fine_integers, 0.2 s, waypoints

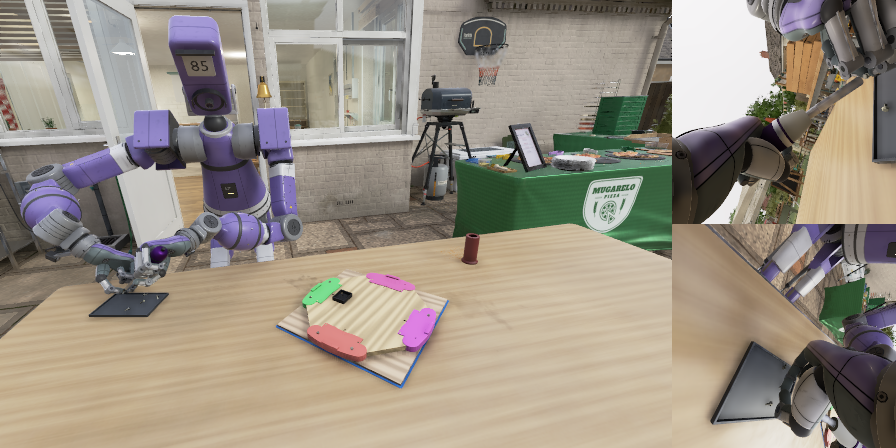R 458 -226 34, 64 32 -70, -68 66 -32, 0, tips 17 38 106, 19 51 108, 6 44 66, -10 42 59. L 561 -123 105, 84 -3 -54, -33 76 -56, 0, tips 35 -63 102, 20 -36 70, 5 -35 69, -10 -32 63. Base. Camera 1214 188 464, -92 17 -36, 19 98 -3
45821,-22595,3350,-10455,20933,0,0,1748,3816,10565,1922,5097,10768,628,4443,6634,-999,4207,5882,56093,-12328,10477,-7359,20433,-4483,0,3527,-6330,10243,1960,-3616,6982,515,-3514,6919,-967,-3211,6328,0,0,0

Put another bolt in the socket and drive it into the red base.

45830,-22590,3328,-10457,20936,-5,4,1760,4031,10452,2004,4917,10682,622,4453,6638,-995,4169,5904,55981,-12480,10473,-7386,20482,-4506,0,3434,-6545,10131,2074,-4405,5769,613,-4512,5716,-1096,-4392,5405,7,11,0
